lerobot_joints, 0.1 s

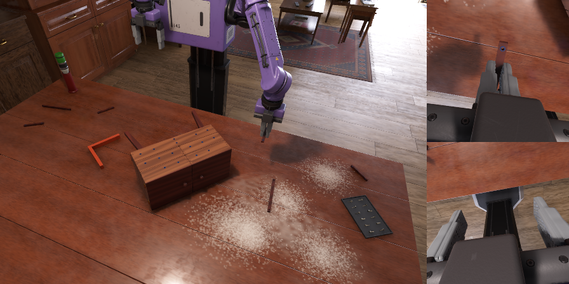R joints 137 33 70 120 99 94 -132, 353 -62 341, 0 0 -100, 0 -100 0, 94. L joints 133 6 -30 97 40 -49 -32, 473 460 155, 0 1 -100, 4 -100 -1, 9. Torso joints 760. Base. Camera 1217 536 785, -68 -25 -69, -37 93 3
{"right_j1.pos": 137.1, "right_j2.pos": 32.7, "right_j3.pos": 69.7, "right_j4.pos": 120.4, "right_j5.pos": 99.4, "right_j6.pos": 94.3, "right_j7.pos": -131.7, "right_grip.pos": 100, "left_j1.pos": 133.5, "left_j2.pos": 5.8, "left_j3.pos": -30.5, "left_j4.pos": 97.3, "left_j5.pos": 40.1, "left_j6.pos": -48.5, "left_j7.pos": -31.8, "left_grip.pos": 10, "t1.pos": 759.8, "forward.pos": 0.0, "left.pos": 0.0, "turn_left.pos": 0.0}

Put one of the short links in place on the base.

{"right_j1.pos": 137.1, "right_j2.pos": 32.8, "right_j3.pos": 69.7, "right_j4.pos": 120.4, "right_j5.pos": 99.4, "right_j6.pos": 94.2, "right_j7.pos": -131.7, "right_grip.pos": 100, "left_j1.pos": 134.0, "left_j2.pos": -1.1, "left_j3.pos": -27.3, "left_j4.pos": 93.5, "left_j5.pos": 42.1, "left_j6.pos": -55.5, "left_j7.pos": -19.9, "left_grip.pos": 0, "t1.pos": 759.8, "forward.pos": 0.0, "left.pos": 0.0, "turn_left.pos": 0.0}
